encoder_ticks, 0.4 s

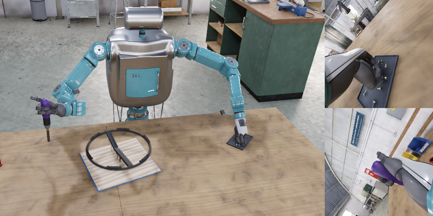R joints 44 45 -25 94 132 71 0, 637 -518 346, 91 -24 35, -26 -97 0, 0, tips 63 97 79, 21 34 83, 6 29 68. L joints 50 68 -59 86 56 -34 27, 559 456 -3, 6 1 -100, -100 -1 -6, 0, tips 19 -40 104, 19 -54 106, 7 -45 63. Torso joints 236. Base. Camera 1866 -349 1093, -82 23 -52, 24 97 5
2550,2564,1765,3114,3549,2856,2049,0,63,97,79,21,34,83,6,29,68,2619,2827,1378,3026,2683,1657,2358,0,19,-40,104,19,-54,106,7,-45,63,236,0,0,2048

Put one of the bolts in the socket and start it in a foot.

2551,2565,1765,3116,3553,2856,2044,0,64,95,80,22,34,72,6,33,57,2518,2796,1528,3025,2672,1612,2304,0,18,-42,104,19,-52,106,7,-44,64,236,0,0,2048
